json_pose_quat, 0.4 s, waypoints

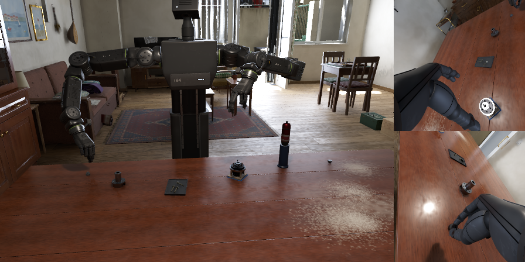R 375 -459 58, 0 1 -100, 72 70 1, 2, tips 13 28 104, 14 47 105, 5 37 56, -8 35 50, -18 34 45. L 445 165 279, 0 0 -100, -70 71 0, 81, tips 13 10 103, 20 -89 104, 5 -90 105, -8 -33 56, -18 -33 50. Base. Camera 1564 -89 582, -94 7 -33, 8 100 -1
{"right": {"position": [0.375, -0.459, 0.058], "rotation": [0.000, 0.390, 0.921, 0.003], "gripper": 0.002, "thumb": [0.013, 0.028, 0.104], "index": [0.014, 0.047, 0.105], "middle": [0.005, 0.037, 0.056], "ring": [-0.008, 0.035, 0.050], "little": [-0.018, 0.034, 0.045]}, "left": {"position": [0.445, 0.165, 0.279], "rotation": [0.001, 0.381, -0.924, -0.001], "gripper": 0.081, "thumb": [0.013, 0.010, 0.103], "index": [0.020, -0.089, 0.104], "middle": [0.005, -0.090, 0.105], "ring": [-0.008, -0.033, 0.056], "little": [-0.018, -0.033, 0.050]}, "base": [0.000, 0.000, 0.000]}

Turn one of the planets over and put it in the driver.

{"right": {"position": [0.375, -0.455, 0.060], "rotation": [0.001, 0.390, 0.921, 0.000], "gripper": 0.000, "thumb": [0.014, 0.032, 0.103], "index": [0.014, 0.043, 0.104], "middle": [0.005, 0.038, 0.055], "ring": [-0.008, 0.034, 0.050], "little": [-0.018, 0.034, 0.044]}, "left": {"position": [0.445, 0.170, 0.278], "rotation": [0.002, 0.381, -0.924, 0.001], "gripper": 0.080, "index": [0.019, -0.089, 0.104], "ring": [-0.008, -0.034, 0.055]}, "base": [0.000, -0.002, 0.001]}
